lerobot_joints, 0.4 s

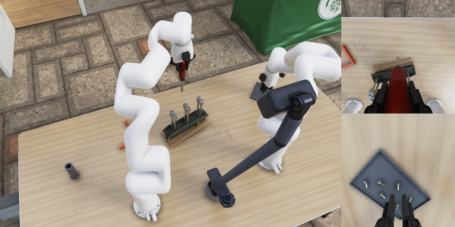R joints -54 15 25 131 -7 36 67, 460 -541 56, 0 5 -100, -100 3 0, 11. L joints 20 26 28 64 -12 92 44, 522 -30 350, 0 -1 -100, 0 -100 1, 34. Camera -383 346 1256, 57 -19 -80, -35 -94 -2
{"right_j1.pos": -53.6, "right_j2.pos": 14.9, "right_j3.pos": 24.8, "right_j4.pos": 131.4, "right_j5.pos": -6.6, "right_j6.pos": 36.3, "right_j7.pos": 67.4, "right_grip.pos": 13, "left_j1.pos": 19.5, "left_j2.pos": 26.5, "left_j3.pos": 27.8, "left_j4.pos": 64.2, "left_j5.pos": -12.0, "left_j6.pos": 91.9, "left_j7.pos": 44.3, "left_grip.pos": 38}

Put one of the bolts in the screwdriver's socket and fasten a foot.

{"right_j1.pos": -53.2, "right_j2.pos": 16.2, "right_j3.pos": 24.3, "right_j4.pos": 131.6, "right_j5.pos": -7.5, "right_j6.pos": 34.9, "right_j7.pos": 67.9, "right_grip.pos": 13, "left_j1.pos": 19.5, "left_j2.pos": 26.4, "left_j3.pos": 27.8, "left_j4.pos": 64.1, "left_j5.pos": -12.0, "left_j6.pos": 92.0, "left_j7.pos": 44.4, "left_grip.pos": 0}
